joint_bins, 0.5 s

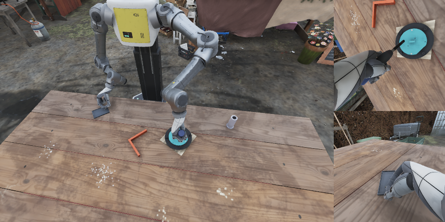R joints 1 21 -48 112 -35 -85 131, 513 -171 26, 56 26 -79, 40 -92 -2, 0, tips 19 44 122, 20 57 123, 7 48 68, -11 47 60. L joints 70 59 -83 81 66 -62 -36, 760 446 183, 19 74 -65, -35 67 65, 0, tips 24 -80 122, 25 -83 101, 6 -52 84, -12 -40 79. Torso joints 762. Base. Camera 1152 410 870, -62 -12 -78, -16 99 -2

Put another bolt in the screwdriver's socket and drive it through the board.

116 128 109 121 98 154 152 1 128 128 128 128 128 128 128 128 128 128 128 128 138 108 124 150 139 94 173 0 128 128 128 128 128 128 128 128 128 128 128 128 126 128 128 128
